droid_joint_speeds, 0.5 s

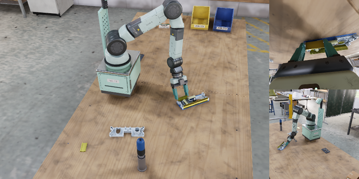R joints -25 56 -10 127 59 -22 13, 399 -17 33, 29 -37 -88, 78 63 0, 64. Camera 523 -1309 1183, -24 72 -65, 96 27 -5

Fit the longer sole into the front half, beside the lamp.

[0.02, 0.03, 0.01, -0.02, -0.02, -0.02, 0.02, 0.42]
